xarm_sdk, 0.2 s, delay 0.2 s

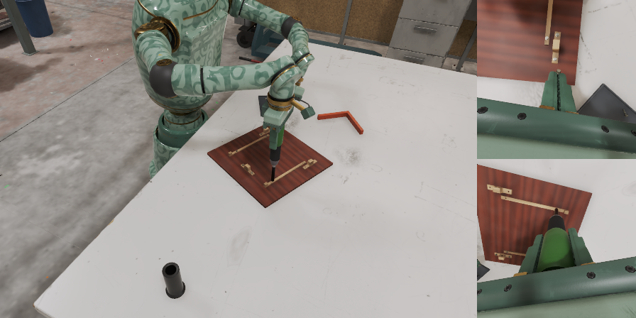R 588 -357 181, 0 0 -100, 0 -100 0, 36. L 494 -66 63, -16 -48 -86, -84 52 -13, 2. Base. Camera 815 -1074 792, -32 66 -68, 90 44 0
right.set_servo_cartesian([588.4, -356.8, 181.1, -179.9, 0.0, -0.2])
right.set_gripper_position(281)
left.set_servo_cartesian([494.1, -65.8, 63.1, -171.3, -29.2, -126.0])
left.set_gripper_position(13)
base.move(0.0, 0.0, 0.0)

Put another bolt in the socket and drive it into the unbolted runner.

right.set_servo_cartesian([588.6, -357.0, 178.0, -179.8, 0.0, -0.3])
right.set_gripper_position(6)
left.set_servo_cartesian([514.5, -132.1, 44.1, -179.4, -44.2, -107.1])
left.set_gripper_position(0)
base.move(0.0, 0.1, 0.0)
